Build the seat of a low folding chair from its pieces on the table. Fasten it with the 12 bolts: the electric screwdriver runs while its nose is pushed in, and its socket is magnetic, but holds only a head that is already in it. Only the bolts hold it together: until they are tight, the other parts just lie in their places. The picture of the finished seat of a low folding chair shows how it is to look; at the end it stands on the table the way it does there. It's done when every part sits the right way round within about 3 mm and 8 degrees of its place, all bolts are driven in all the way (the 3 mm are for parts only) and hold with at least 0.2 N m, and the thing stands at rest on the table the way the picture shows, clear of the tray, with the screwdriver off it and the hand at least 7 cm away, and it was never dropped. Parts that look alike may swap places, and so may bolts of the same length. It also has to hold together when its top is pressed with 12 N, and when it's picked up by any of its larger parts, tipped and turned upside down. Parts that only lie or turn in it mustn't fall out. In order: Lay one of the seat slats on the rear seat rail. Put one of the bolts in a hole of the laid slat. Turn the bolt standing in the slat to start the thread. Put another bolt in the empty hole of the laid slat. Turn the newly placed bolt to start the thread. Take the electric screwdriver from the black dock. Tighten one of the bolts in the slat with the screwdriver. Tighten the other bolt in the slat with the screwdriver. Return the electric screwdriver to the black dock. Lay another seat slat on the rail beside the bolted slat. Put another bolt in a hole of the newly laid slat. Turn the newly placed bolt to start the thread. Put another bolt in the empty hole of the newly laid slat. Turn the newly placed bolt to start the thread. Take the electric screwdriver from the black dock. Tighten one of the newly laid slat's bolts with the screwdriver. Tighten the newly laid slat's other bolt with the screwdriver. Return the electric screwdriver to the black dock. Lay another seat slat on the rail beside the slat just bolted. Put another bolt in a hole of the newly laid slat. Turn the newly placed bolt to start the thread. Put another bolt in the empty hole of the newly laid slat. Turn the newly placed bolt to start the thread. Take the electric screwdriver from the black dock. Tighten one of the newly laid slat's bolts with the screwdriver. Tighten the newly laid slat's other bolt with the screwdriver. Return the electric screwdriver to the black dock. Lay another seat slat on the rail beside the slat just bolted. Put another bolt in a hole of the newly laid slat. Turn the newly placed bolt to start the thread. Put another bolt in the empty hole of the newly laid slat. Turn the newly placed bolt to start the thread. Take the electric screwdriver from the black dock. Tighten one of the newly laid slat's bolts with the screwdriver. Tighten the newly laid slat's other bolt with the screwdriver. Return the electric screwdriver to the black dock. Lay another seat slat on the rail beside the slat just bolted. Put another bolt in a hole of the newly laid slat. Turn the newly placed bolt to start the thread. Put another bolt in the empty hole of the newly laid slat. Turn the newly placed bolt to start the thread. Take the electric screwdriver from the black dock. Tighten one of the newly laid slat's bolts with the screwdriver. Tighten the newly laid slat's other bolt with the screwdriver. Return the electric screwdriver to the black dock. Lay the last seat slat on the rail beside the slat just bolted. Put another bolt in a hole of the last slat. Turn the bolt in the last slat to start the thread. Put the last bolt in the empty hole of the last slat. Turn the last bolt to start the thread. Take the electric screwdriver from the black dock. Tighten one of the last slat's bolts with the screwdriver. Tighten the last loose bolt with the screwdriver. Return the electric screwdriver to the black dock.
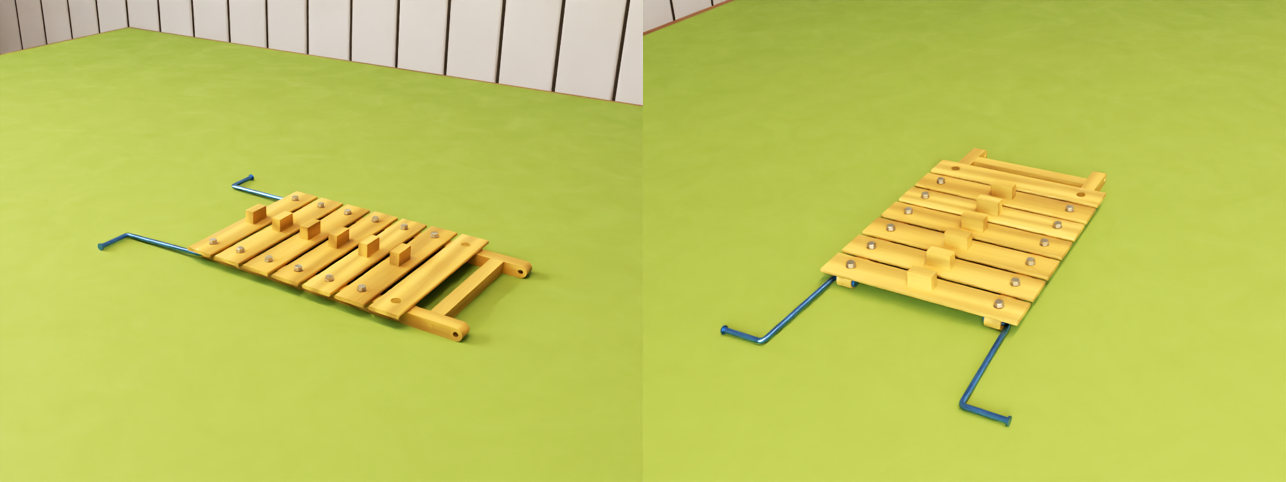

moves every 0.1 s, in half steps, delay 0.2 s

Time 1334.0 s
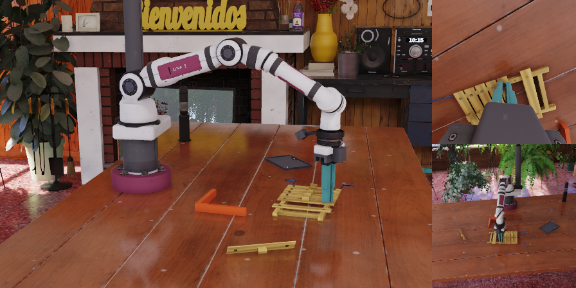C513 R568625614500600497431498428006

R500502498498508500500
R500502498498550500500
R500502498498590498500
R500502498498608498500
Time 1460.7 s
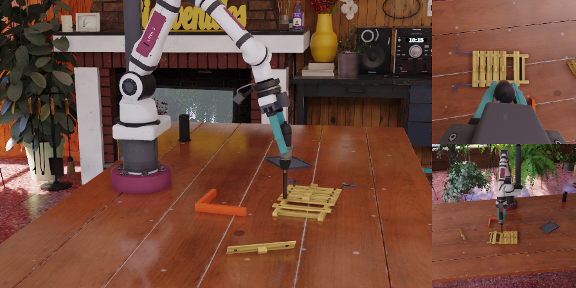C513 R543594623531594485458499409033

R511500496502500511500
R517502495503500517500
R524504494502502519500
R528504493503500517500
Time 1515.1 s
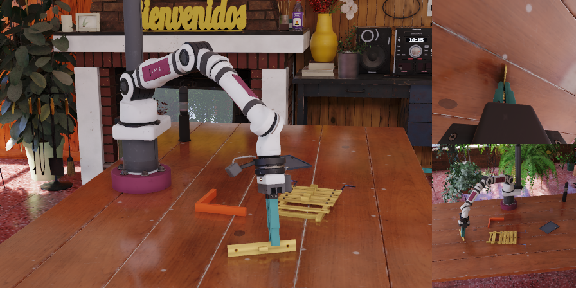C513 R528625543507596474517473405002

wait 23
R500504500
R500502500
R498498500
R500490500
R500482500500502500500
R501476504502508498500
R500472508505520495500
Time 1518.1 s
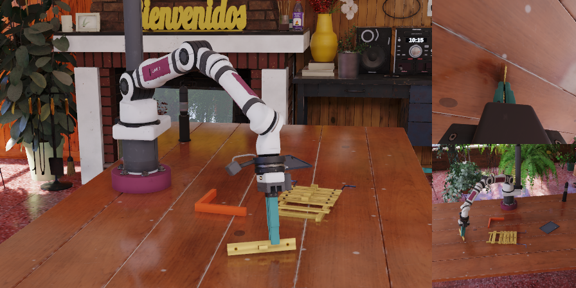C513 R528624543507596474517473405002

R499472514510538492500
R498474520516552491500
R499476524518566489500
R498482528523578488500
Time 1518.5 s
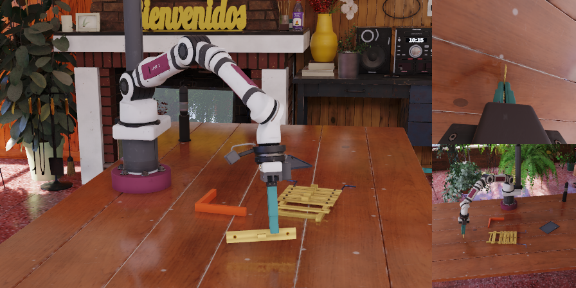C513 R528617547506598479491480403002

R498486528525582489500
R499490526525582489500
R500492522524584492500
R500492522525584495500
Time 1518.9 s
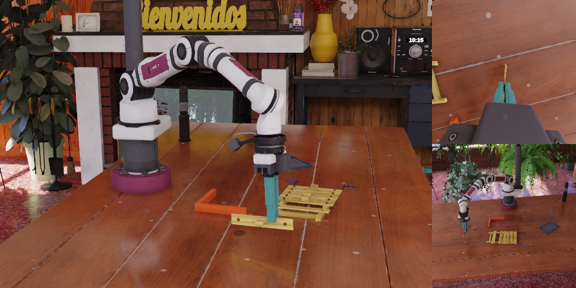C513 R528614553506599492436498423002

R500494522527584497500
R500496522527582497500
R500498522529582500500
R500498522530582502500
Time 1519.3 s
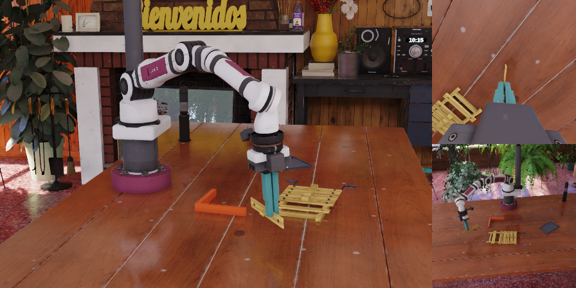C513 R528613558509599507404510475002

R502498521529580506500
R502498519531580508500
R502498519533580509500
R502502523535580509500
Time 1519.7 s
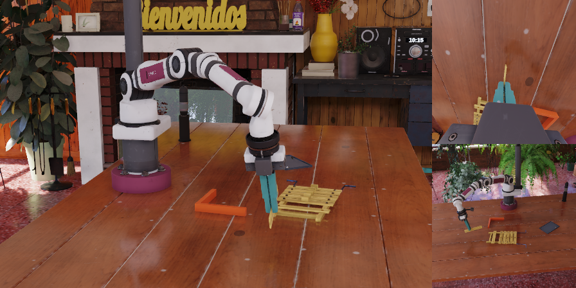C513 R529612563514597522407505537002

R502504523535578511500
R500504520538576514500
R502504521540576516500
R504506521541574518500
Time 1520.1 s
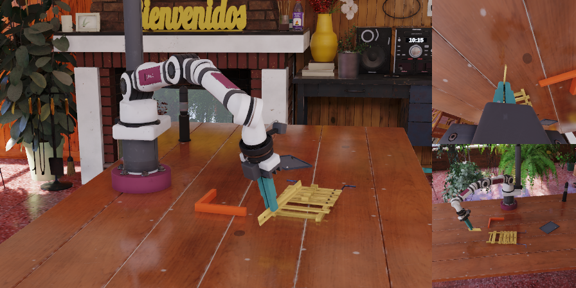C513 R530612568523590536443482580002

R504510521543572519500
R504514523545572521500
R503514525547570521500
R503516525547566521500
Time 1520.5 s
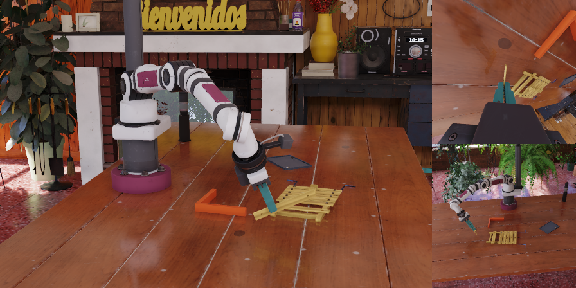C513 R532613571532582547489454588002

R504518523543556521500
R502520521535546517500
R501522516526532513500
R500522508515520507500
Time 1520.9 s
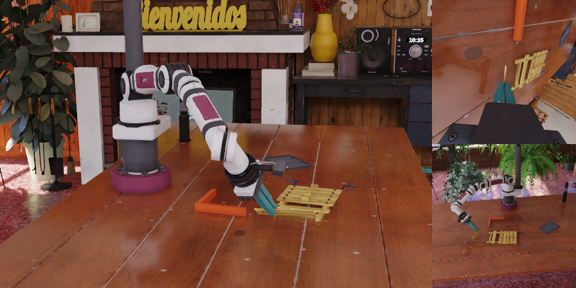C513 R533618576545570556537429560002

R501520504507508504500
R500516502502502500500
R498510500
R498506498
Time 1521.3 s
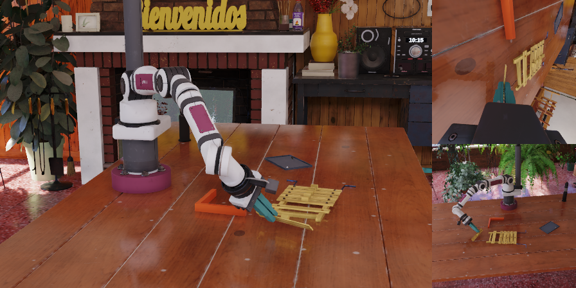C513 R533622577547567557545426550002

hold
R500500500
hold
hold
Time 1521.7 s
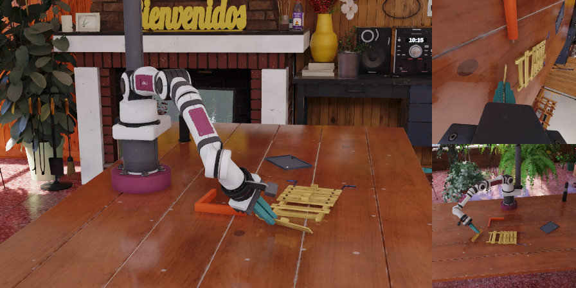C513 R532623577548567556545426551002

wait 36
R500502500
R498506502
R497510504
R497512504
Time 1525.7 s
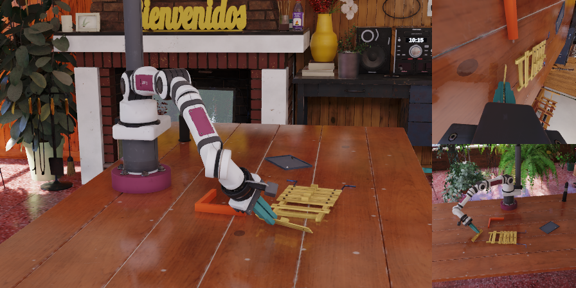C513 R532623577548567556545426551002

R498510502
R498506500500500500507
hold
hold
